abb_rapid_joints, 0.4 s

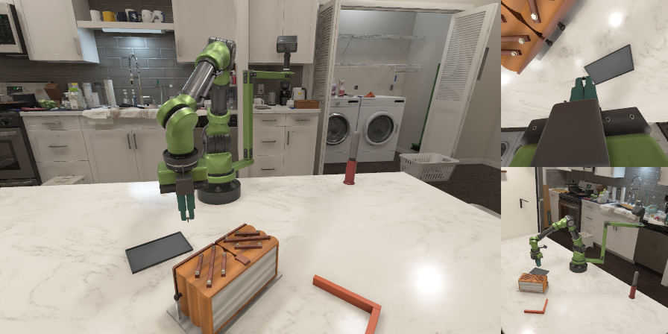R joints 29 23 -30 101 -14 80 -49, 220 -309 139, -13 10 -99, -57 -82 -1, 6. Camera 634 -599 417, -59 74 -33, 78 62 0
MoveAbsJ [29.4,23.3,-29.5,101.2,-14.2,79.8,-49.5], vmax, fine, tool0;
g_MoveTo 6.0;

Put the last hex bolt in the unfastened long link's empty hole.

MoveAbsJ [20.6,17.6,-33.8,106.6,-7.2,68.8,-17.6], vmax, fine, tool0;
g_MoveTo 0.0;
